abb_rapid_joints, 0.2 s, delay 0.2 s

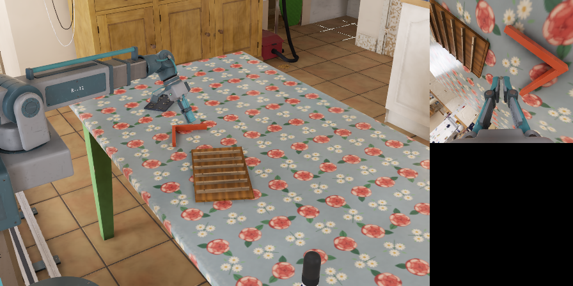R joints -19 84 59 60 -33 -85 18, 637 72 80, 19 -52 -83, -2 85 -53, 6. Torso joints 605. Base. Camera -124 -1386 914, 44 75 -50, 86 -52 -2
MoveAbsJ [-19.0,83.6,59.4,60.5,-33.5,-84.5,18.3], vmax, fine, tool0;
g_MoveTo 6.1;
Set_torso [605.0];
Set_base [0.0,0.0,0.0];

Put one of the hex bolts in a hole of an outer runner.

MoveAbsJ [-8.3,84.1,57.1,58.1,-32.3,-86.8,-10.4], vmax, fine, tool0;
g_MoveTo 3.5;
